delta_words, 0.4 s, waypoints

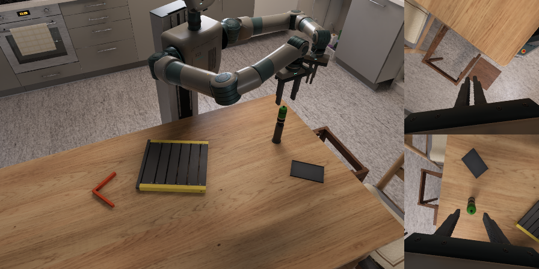R 361 843 1056, 1 100 0, -91 0 -42, 70. L 578 972 1377, 0 100 0, -91 0 41, 10. Base. Camera 1114, -1 71 71, 100 2 0

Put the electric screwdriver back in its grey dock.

done
